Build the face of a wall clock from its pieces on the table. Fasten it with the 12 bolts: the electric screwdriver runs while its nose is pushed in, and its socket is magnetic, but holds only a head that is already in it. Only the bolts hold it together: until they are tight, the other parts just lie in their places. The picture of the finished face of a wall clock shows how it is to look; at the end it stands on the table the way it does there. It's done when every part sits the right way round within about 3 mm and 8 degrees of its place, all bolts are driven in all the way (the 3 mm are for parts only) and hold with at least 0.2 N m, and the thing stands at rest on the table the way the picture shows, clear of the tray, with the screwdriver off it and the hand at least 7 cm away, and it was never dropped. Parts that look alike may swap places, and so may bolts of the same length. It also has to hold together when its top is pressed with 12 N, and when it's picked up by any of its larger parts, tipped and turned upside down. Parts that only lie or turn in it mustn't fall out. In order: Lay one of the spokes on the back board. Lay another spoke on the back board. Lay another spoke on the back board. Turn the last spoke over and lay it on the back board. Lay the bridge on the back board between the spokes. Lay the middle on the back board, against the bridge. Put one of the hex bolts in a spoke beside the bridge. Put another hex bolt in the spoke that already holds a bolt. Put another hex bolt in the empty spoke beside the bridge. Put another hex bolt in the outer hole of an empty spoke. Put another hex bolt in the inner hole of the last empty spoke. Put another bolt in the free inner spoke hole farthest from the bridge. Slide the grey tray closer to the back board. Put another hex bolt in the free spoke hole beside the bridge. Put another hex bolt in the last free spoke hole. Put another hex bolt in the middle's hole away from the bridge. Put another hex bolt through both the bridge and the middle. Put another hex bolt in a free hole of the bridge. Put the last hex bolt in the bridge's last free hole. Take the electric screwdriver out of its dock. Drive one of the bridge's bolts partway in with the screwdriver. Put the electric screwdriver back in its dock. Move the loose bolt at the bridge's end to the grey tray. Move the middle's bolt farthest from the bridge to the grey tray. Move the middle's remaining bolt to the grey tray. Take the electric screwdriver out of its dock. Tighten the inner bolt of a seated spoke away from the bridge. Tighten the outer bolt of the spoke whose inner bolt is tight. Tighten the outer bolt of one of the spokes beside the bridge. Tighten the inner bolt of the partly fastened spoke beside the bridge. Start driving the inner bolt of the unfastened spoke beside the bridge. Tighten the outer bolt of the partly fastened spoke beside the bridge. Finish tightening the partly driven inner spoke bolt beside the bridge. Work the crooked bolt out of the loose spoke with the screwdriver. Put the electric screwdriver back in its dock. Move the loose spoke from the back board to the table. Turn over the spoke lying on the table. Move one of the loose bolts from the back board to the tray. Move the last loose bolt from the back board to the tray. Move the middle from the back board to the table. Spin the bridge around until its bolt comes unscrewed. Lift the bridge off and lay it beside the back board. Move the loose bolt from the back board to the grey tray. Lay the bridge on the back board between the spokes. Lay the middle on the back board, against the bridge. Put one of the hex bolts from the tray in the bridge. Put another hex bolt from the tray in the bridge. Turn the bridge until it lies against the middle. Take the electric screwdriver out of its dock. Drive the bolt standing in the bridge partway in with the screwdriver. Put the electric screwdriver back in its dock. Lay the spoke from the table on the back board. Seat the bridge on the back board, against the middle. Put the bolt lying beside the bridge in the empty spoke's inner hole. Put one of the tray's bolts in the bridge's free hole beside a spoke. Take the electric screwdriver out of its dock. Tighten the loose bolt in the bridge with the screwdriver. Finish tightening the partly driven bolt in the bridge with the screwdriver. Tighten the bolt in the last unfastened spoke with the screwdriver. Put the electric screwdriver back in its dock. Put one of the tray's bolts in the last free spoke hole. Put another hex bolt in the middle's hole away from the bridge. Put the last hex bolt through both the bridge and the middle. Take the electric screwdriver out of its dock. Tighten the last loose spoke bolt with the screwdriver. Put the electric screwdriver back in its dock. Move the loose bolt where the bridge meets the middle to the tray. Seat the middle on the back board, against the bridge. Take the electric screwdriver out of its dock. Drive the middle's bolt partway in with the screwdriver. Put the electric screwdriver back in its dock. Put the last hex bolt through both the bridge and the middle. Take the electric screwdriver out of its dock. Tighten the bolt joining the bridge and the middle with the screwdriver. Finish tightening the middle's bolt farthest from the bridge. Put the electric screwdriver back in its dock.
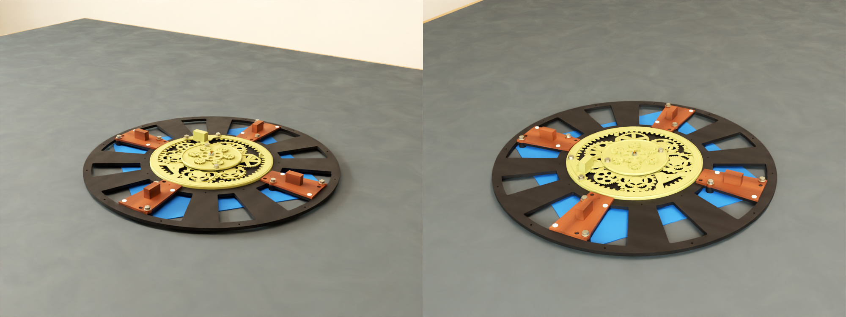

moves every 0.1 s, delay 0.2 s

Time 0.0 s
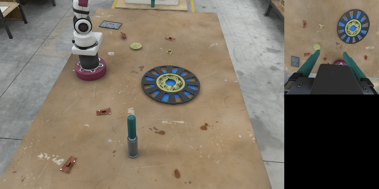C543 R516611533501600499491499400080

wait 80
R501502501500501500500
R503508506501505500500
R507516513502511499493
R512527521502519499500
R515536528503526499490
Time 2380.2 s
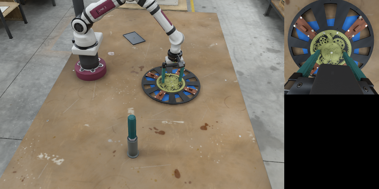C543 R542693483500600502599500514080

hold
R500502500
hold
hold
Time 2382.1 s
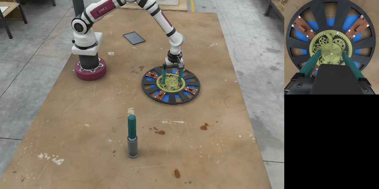C543 R542694483500600502599500514074

hold
hold
hold
hold
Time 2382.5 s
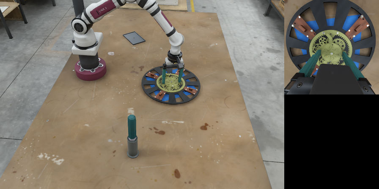C543 R542694483500600502599500514074

hold
hold
hold
hold
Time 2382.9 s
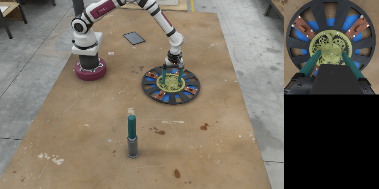C543 R542694483500600502599500514074

hold
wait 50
R500499500
hold
R500498500
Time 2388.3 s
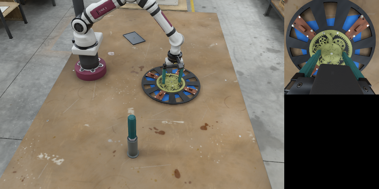C543 R542694483500600502599500514074

R500498500
R499498500500499500500
R499498501500496500500
R499498501500494500500
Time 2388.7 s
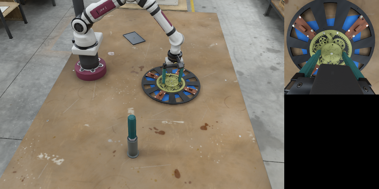C543 R542694483500600502599499514074

R499498500500495500500
hold
R500499500
hold
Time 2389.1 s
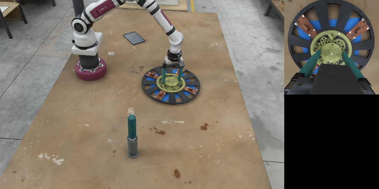C543 R542693483500600502598499520074

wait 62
R499501500500499500500
R499501500500498500500
hold
hold
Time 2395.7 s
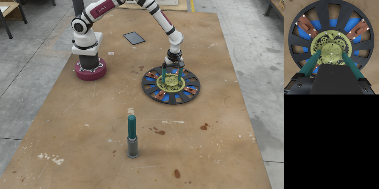C543 R542693483500600502598499521074

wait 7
R500501500
R500502500
hold
R500501500
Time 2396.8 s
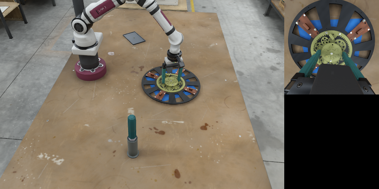C543 R541693483500600502597499522074

hold
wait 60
R499501500500499500500
R499501500500498500500
R499501500500498500500
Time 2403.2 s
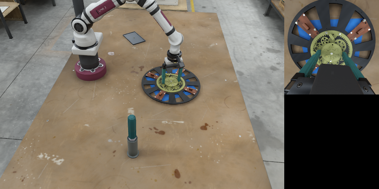C543 R541694483500600502597499522074

hold
hold
hold
hold
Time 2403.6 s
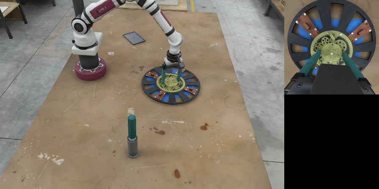C543 R541694483500600502597499525074

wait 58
R500500500
R501500500
hold
hold
R500501500
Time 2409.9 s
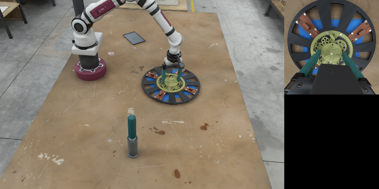C543 R541694483500600502597499525074

hold
R500501500
hold
hold
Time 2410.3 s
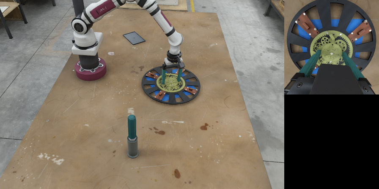C543 R541694483500600502597499525074

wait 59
R500500500500500500509
hold
hold
hold
R500500500500500500514
hold
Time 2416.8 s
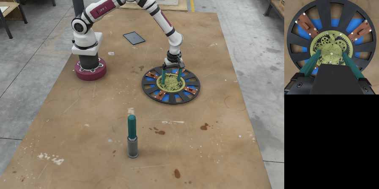C543 R541694483500600502597499525074

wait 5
R500499500
R500497500
R500495500
R500493500
